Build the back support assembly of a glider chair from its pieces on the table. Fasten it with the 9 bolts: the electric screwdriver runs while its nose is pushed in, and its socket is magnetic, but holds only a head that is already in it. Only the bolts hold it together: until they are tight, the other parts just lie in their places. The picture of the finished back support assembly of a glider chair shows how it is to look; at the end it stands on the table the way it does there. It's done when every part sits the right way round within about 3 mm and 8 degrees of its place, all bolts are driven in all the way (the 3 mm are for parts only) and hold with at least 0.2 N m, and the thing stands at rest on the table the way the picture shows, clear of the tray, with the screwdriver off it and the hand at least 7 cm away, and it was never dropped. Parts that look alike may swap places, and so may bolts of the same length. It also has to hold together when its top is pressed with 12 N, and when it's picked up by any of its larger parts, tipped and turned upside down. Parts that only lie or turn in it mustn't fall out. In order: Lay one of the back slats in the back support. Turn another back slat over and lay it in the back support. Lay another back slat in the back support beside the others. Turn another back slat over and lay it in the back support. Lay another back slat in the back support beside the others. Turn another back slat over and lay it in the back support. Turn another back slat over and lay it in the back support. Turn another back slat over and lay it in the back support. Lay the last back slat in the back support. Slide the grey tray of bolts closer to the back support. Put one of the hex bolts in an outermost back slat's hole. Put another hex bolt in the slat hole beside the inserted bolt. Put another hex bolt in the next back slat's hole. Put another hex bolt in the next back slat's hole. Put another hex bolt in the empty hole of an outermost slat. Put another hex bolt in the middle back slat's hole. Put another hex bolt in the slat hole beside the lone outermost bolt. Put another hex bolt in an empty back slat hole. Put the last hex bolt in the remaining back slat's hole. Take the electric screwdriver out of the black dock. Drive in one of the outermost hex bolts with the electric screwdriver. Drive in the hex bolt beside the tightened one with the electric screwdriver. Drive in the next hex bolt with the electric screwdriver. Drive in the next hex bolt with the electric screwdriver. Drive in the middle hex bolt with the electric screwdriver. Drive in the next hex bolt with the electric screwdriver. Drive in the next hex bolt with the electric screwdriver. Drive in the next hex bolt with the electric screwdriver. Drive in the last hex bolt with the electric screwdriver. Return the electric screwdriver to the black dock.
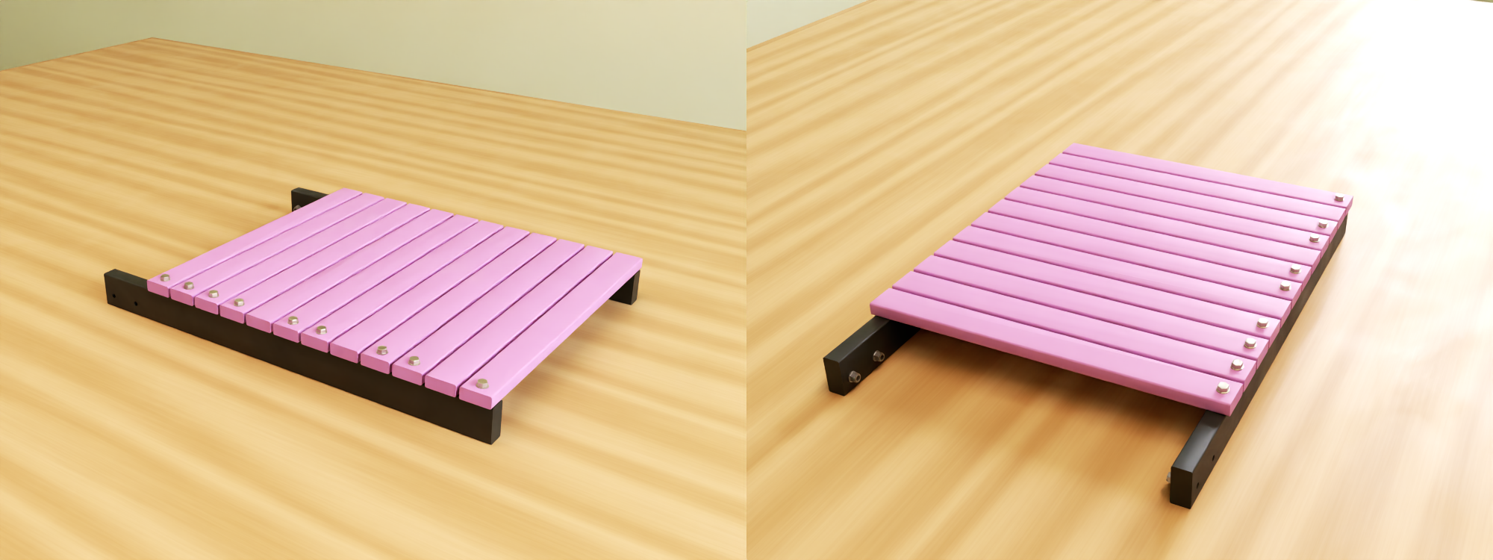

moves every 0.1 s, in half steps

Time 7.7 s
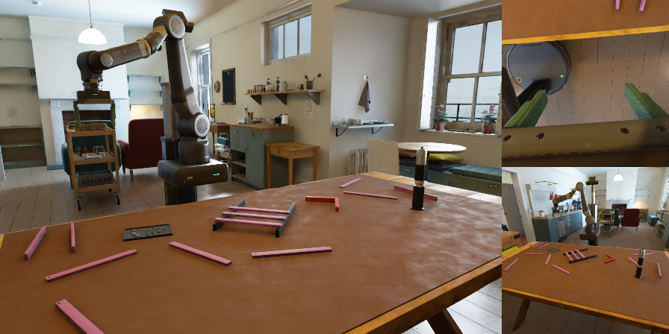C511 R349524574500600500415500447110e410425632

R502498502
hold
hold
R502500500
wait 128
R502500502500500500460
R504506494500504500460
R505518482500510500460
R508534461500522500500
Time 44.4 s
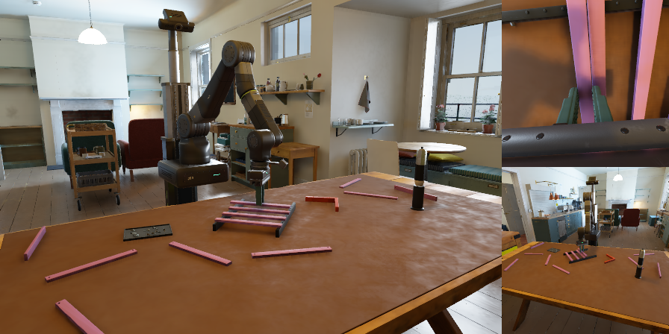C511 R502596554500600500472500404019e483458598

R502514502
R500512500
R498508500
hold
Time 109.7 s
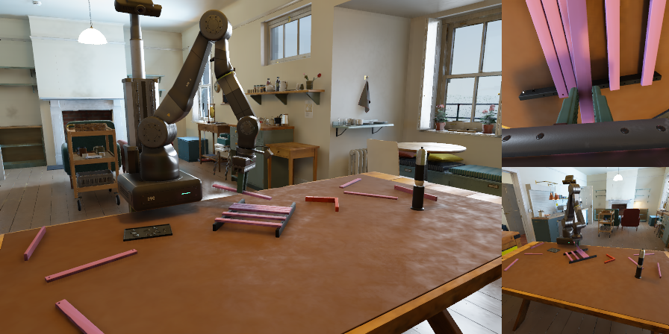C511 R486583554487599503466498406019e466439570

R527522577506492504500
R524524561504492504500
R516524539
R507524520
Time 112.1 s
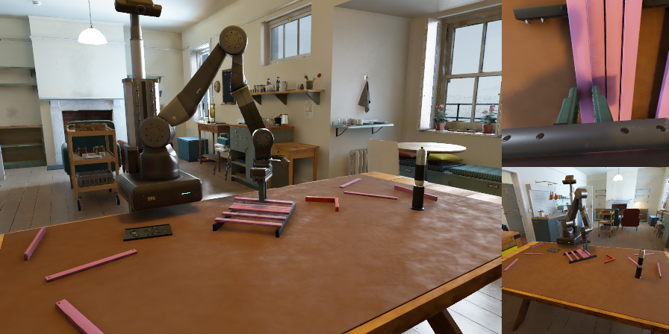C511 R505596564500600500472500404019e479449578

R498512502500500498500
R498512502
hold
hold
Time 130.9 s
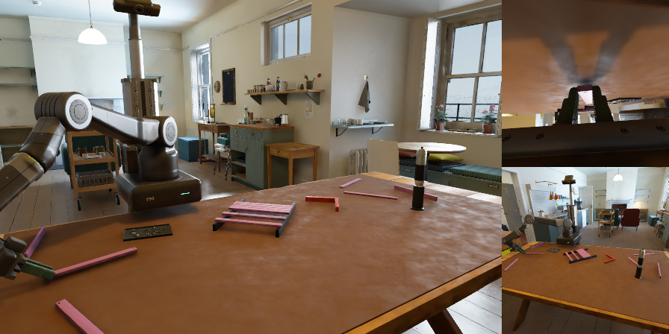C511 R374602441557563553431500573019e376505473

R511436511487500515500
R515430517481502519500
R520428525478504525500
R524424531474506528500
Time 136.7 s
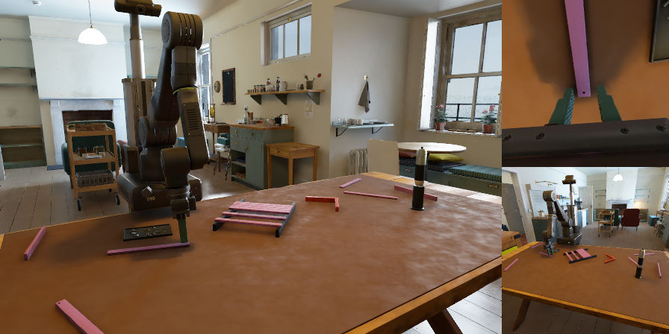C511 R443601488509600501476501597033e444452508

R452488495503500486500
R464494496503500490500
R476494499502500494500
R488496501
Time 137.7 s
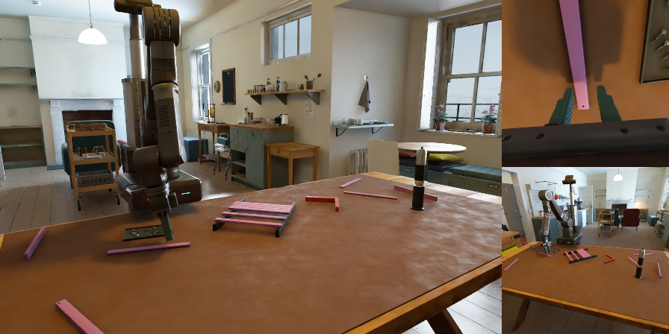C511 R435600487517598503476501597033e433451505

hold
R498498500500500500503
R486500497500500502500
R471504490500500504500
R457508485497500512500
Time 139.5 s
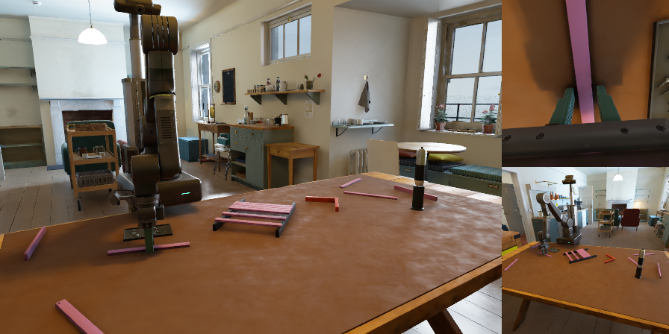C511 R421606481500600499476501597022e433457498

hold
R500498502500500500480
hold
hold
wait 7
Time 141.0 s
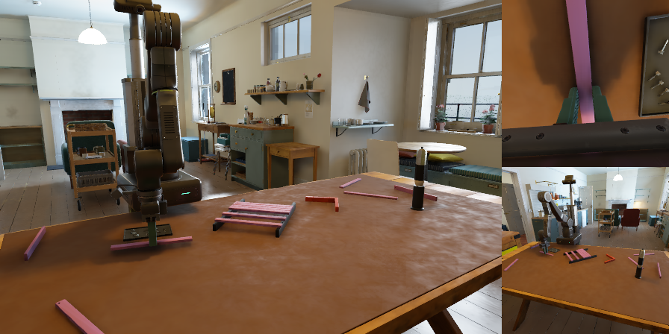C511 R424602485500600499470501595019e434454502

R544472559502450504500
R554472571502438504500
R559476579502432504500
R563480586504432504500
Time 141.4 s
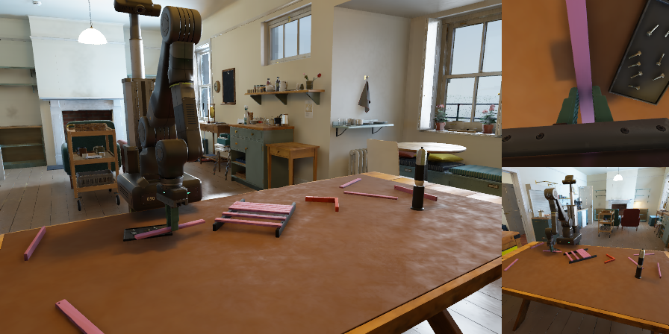C511 R436597500496600500430497572019e445448514

R565484588506432502500
R565486586506432502500
R563488584506434502500
R563490582506436502500
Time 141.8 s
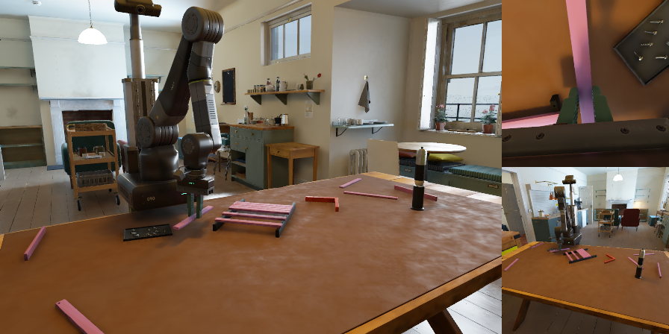C511 R450594518494600501405494529019e458445531

R563490582506436502500
R565488580508436502500
R565488582508436502500
R565488584508434502500
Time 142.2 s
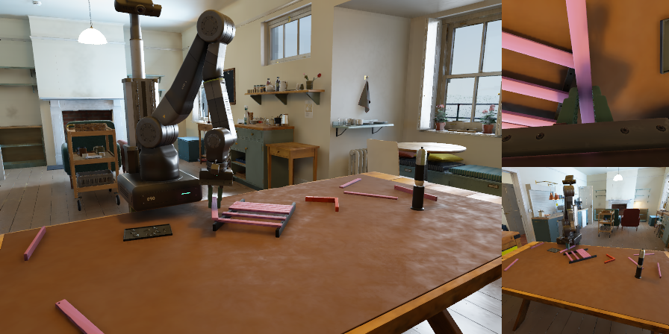C511 R464592536491600502402491481019e467443550

R565488584510432501500
R565490584512432501500
R565492582512432501500
R565494582512430501500
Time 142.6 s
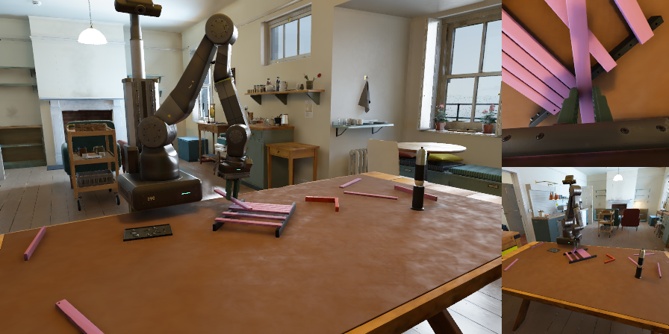C511 R478590554488599503424493435019e470442567

R561494576512432501500
R554492569512436501500
R546494557512442501500
R535498546510452501500
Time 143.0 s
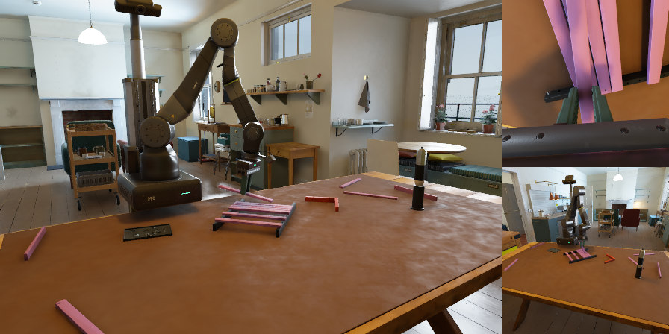C511 R489589568484599504461498408019e471443578

R526502532508468500500
R517506523504484500500
R509506513
hold
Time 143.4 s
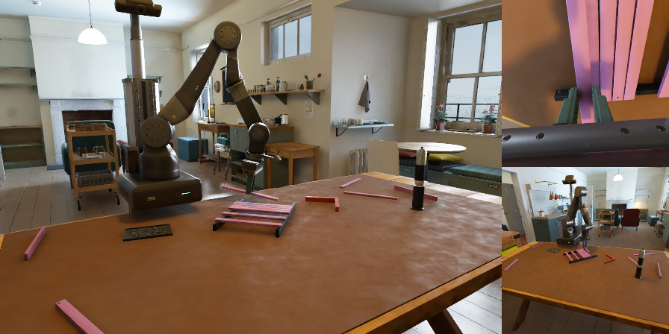C511 R492590572483598505472500404019e473444582

R500500500
hold
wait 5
R506500500500500498500
R520502497
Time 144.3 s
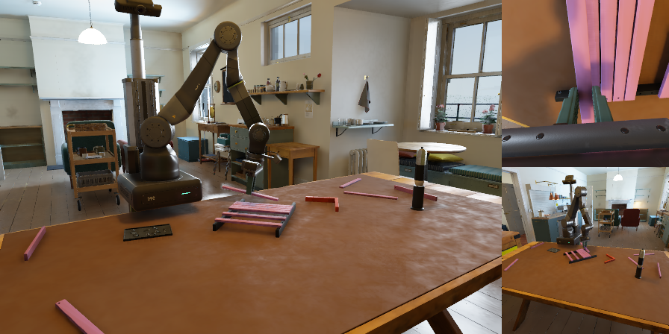C511 R493590572484599505472500404019e474445582

R538508494498500492500
R556514491495500482500
R556518491493500476500
R542522491495500478500
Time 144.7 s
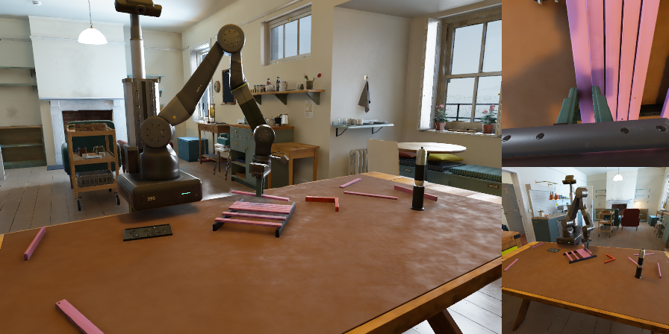C511 R503593571494600502472500404019e477447582

R524522495497500486500
R510518497498500494500
R502514500
R498512500
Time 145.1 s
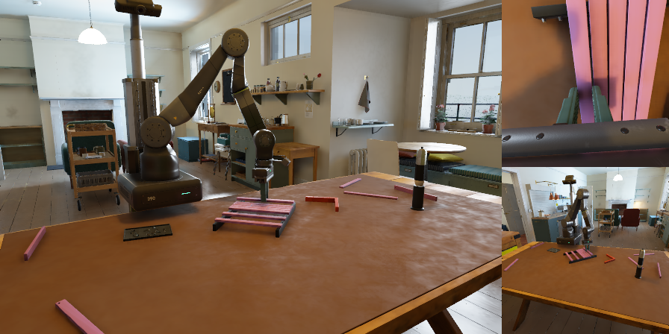C511 R507597570500600500472500404019e480451583

R498508500
hold
R498500500
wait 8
R498500498
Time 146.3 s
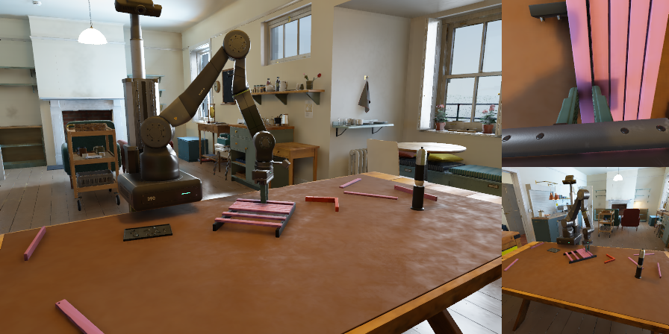C511 R507599570500600500472500404019e481452583

R498500496
hold
hold
R498498500
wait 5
R498498500500500500514
R498498500500500500507
hold
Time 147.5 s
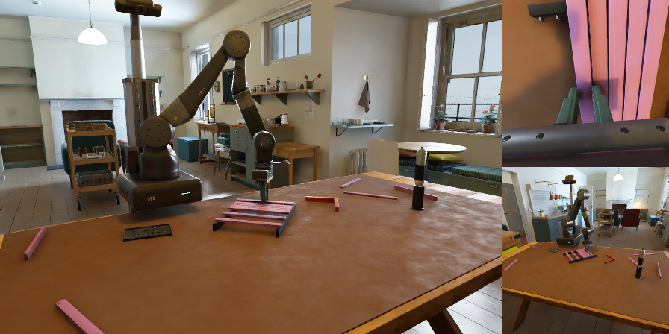C511 R507598570500600500472500404019e481452583

hold
hold
hold
hold
R498490498
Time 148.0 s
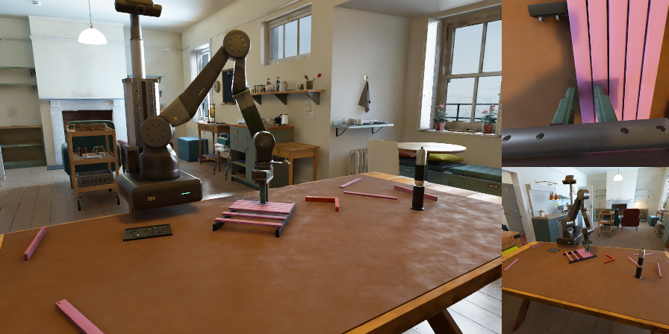C511 R507598570500600500472500404026e481451583

R498474498500500500510
R494454500
R488438505
R476424507
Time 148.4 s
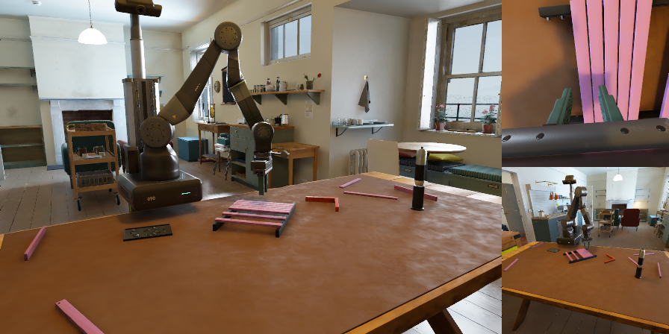C511 R505588570500600500472500404036e474445582

R465416510
R457418513
R455426513
R461438510
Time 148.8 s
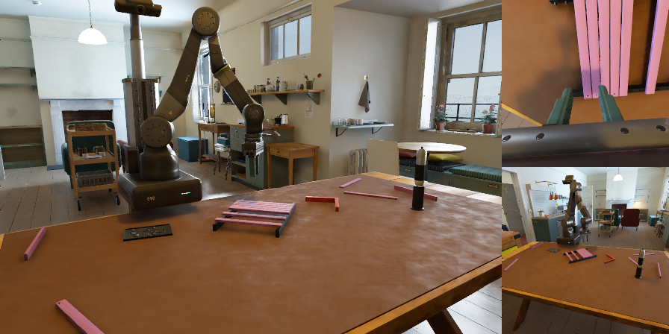C511 R496571573501600500472500404036e454432582

R468450508
R478464507
R486476503
R494488500
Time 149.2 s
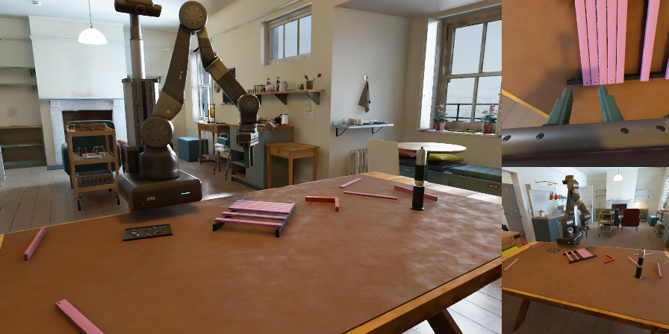C511 R492564574500600500472500404036e443427581

hold
hold
hold
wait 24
R498498498500500500503
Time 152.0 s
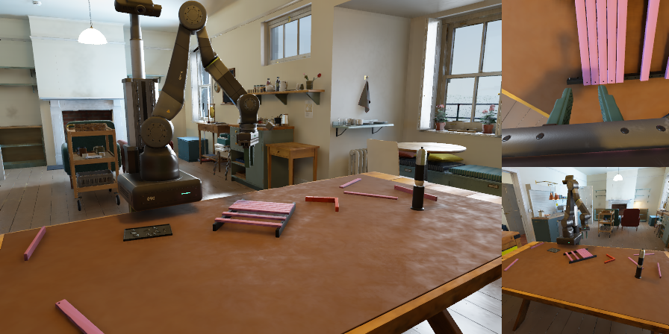C511 R492564574500600500472500404036e443427581

R490500495500502500500
R477502487500508498500
R464506472500514498500
R453508455500520500495
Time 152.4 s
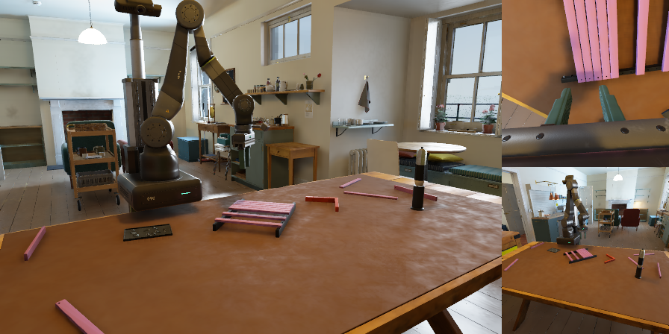C511 R487565570501600500465500406039e441427580

R446510437500528500500
R441510423500534500500
R441512413500536500505
R442514409500536500500
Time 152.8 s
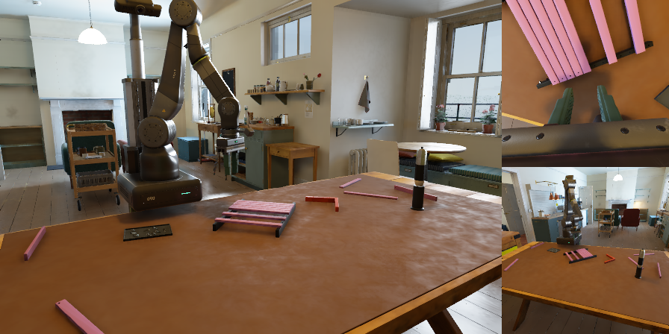C511 R475567554501600501443501418034e438426573

R443514411498538500500
R443514415498540500500
R441514419498538500500
R441516421498538502500
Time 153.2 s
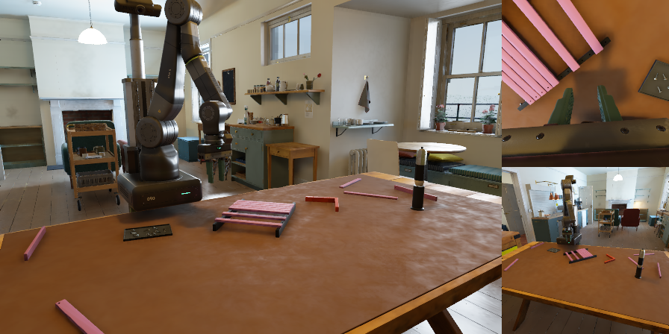C511 R463570536501600500422501438034e438426563

R437514426498540502500
R434514428498540500500
R432512432498540500500
R430512436500542502500
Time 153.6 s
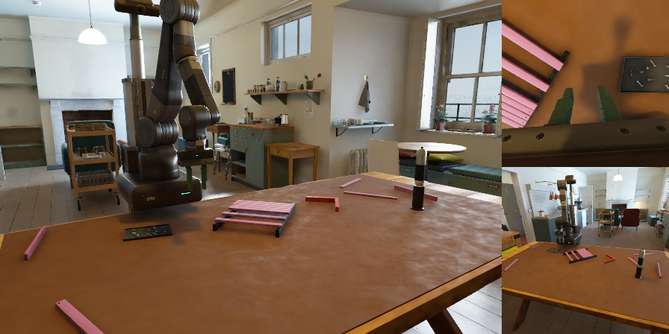C511 R449573521501600500407501464034e437428552

R428514440500544502500
R422516443498544500500
R417516445498544500500
R411516449498544502500
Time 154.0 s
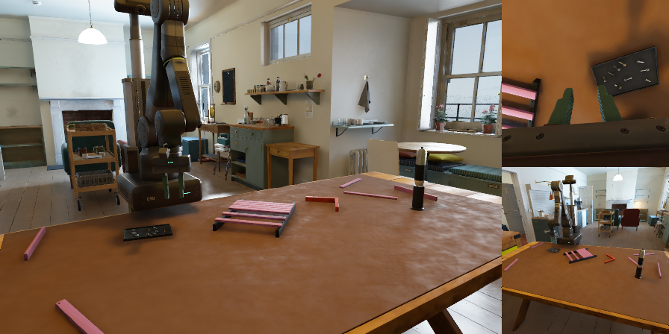C511 R432577509501600500400501496034e432430539

R409516455498544502500
R408512464500546502500
R406512470500546502500
R402514476498544502500
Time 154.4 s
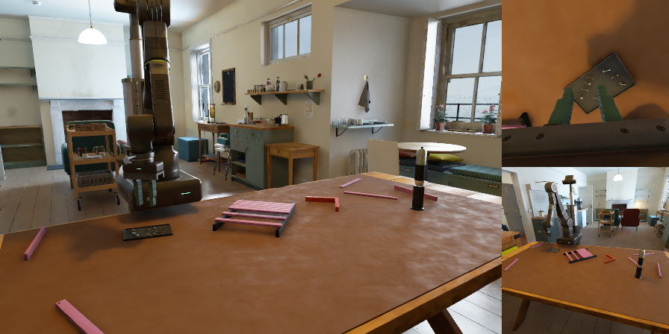C511 R412580501501600500404501529034e422432528

R401514482498544502500
R399512488500544502500
R397512492500544502500
R398514498500542502500
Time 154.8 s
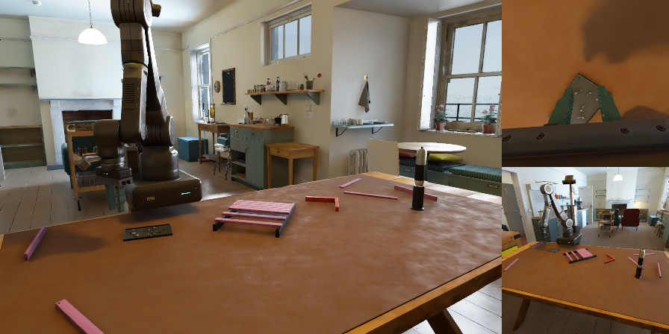C511 R393582499501600500416501555034e408435521

R396514502500542502500
R394514506500540502500
R392512509498540502500
R392512509498538502500
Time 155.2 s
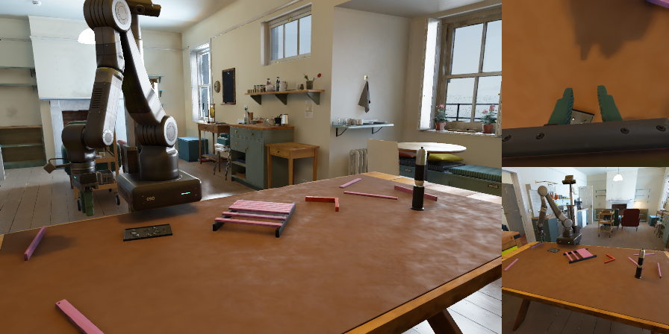C511 R367586500501600499439501579034e391438518

R396512504500536502500
R404514502500534502500
R418512495500528502500
R433508490500522502500
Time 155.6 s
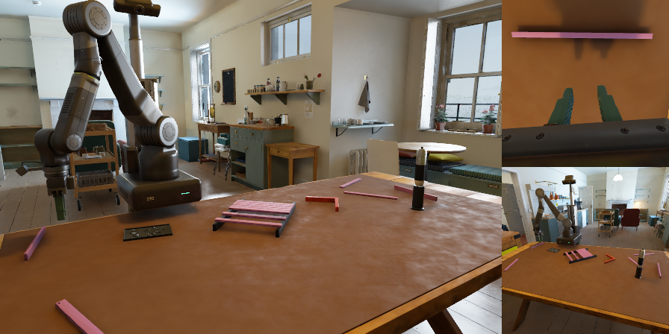C511 R348588500501600499459501591034e377442517

R451506489500516500500
R467506492500512500500
R482502495
R494500496500502502500
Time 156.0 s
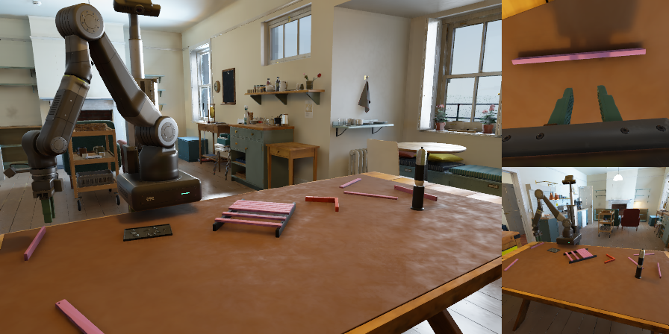C511 R341589498501600499466501594034e371445516

hold
hold
hold
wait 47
R502498500500502500500
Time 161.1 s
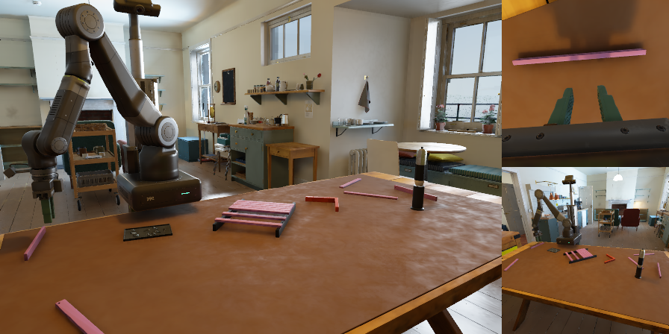C511 R341590498500600499466501594034e371445516

R500500496498512500500
R499502490498524498500
R499506482496538498500
R499508478496552496505
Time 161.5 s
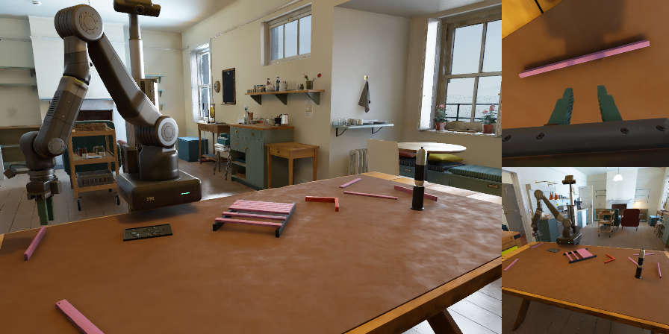C511 R341591495501600497487503599034e371446515

R498510474494564494500
R496510474494570494500
R496510474494570494500
R496510474496570492500
